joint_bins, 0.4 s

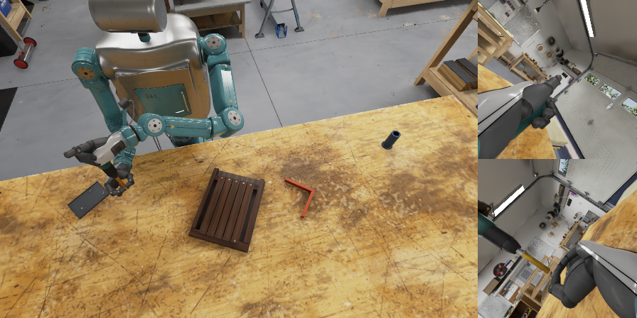R joints 7 6 -19 116 -47 -18 144, 554 -115 225, 70 68 21, 70 -72 2, 0, tips 18 39 106, 19 51 108, 7 45 63. L joints 76 7 -56 96 27 -31 124, 542 -177 449, -6 -100 8, -100 6 -4, 0, tips 65 -95 80, 22 -33 67, 5 -29 64. Torso joints 254. Base. Camera 965 223 961, -54 6 -84, 14 99 -3

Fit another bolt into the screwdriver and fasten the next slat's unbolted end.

129 129 127 129 130 126 127 0 128 128 128 128 128 128 128 128 128 128 128 128 128 128 128 128 0 128 128 128 128 128 128 128 128 128 128 128 128 128
